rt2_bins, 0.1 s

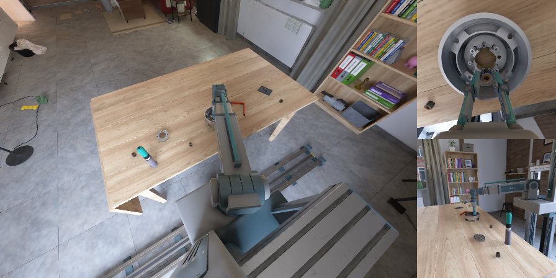R 559 -243 73, 0 0 -100, -29 -96 0, 26. Base. Camera 14 136 844, 45 -26 -85, -50 -87 0

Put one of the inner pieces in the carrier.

0 127 128 123 128 128 129 215 128 128 128
